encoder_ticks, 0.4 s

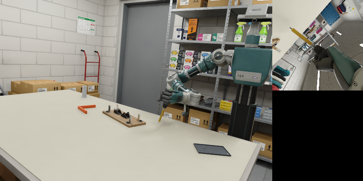R joints 13 56 -47 120 -50 -85 2, 493 -355 200, 33 -93 12, 94 33 -3, 0, tips 35 65 102, 20 39 66, 6 37 66, -10 34 62, -22 32 59. Torso joints 701. Base. Camera 1482 225 420, -79 -58 -18, -60 79 9
2191,2687,1508,3412,1482,1085,2066,0,35,65,102,20,39,66,6,37,66,-10,34,62,-22,32,59,701,0,0,2048

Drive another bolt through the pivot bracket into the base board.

2156,2756,1628,3389,1648,1065,2156,0,34,65,102,21,47,57,5,45,60,-11,41,55,-23,39,49,701,0,0,2048
